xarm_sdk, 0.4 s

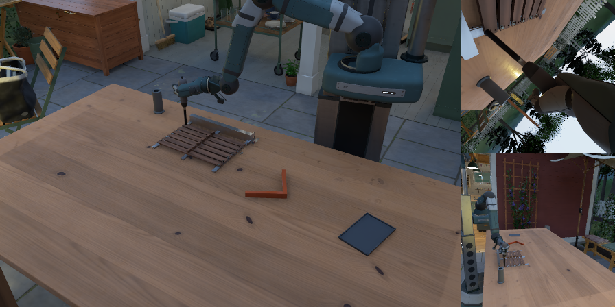R 56 -680 162, -57 -82 -10, 82 -56 -9, 0, tips 35 63 103, 20 38 68, 5 35 69. Base. Camera 1469 41 880, -79 -28 -55, -32 95 -1
arm.set_servo_cartesian([56.2, -679.9, 161.5, -137.4, 82.4, 98.3])
arm.set_gripper_position(0)
arm.move_thumb(34.6, 63.4, 103.0)
arm.move_index(19.8, 37.7, 68.3)
arm.move_middle(5.4, 34.9, 69.3)
base.move(0.0, 0.0, 0.0)

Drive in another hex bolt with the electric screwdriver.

arm.set_servo_cartesian([55.2, -679.7, 158.2, -137.5, 82.5, 98.0])
arm.move_thumb(34.6, 64.9, 102.5)
arm.move_index(20.3, 46.2, 58.8)
arm.move_middle(6.4, 43.2, 55.7)
